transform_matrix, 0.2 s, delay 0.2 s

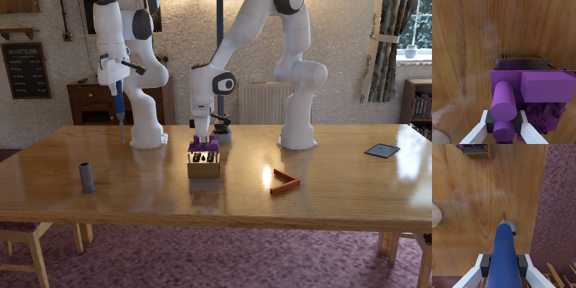R 510 -299 358, 0 0 -100, 100 0 0, 32. L 359 -31 136, 0 0 -100, 100 5 0, 21. Camera 1678 177 585, -93 -12 -34, -11 99 -4
right matrix: -0.002 1.000 0.000 0.510 1.000 0.002 0.001 -0.299 0.001 0.000 -1.000 0.358; gripper: 0.032
left matrix: -0.053 0.999 0.003 0.359 0.999 0.053 0.000 -0.031 0.000 0.003 -1.000 0.136; gripper: 0.021

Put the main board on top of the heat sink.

right matrix: -0.002 1.000 0.000 0.510 1.000 0.002 0.000 -0.299 0.000 0.000 -1.000 0.359; gripper: 0.000
left matrix: -0.054 0.999 0.004 0.359 0.999 0.054 0.000 -0.031 -0.001 0.004 -1.000 0.126; gripper: 0.000
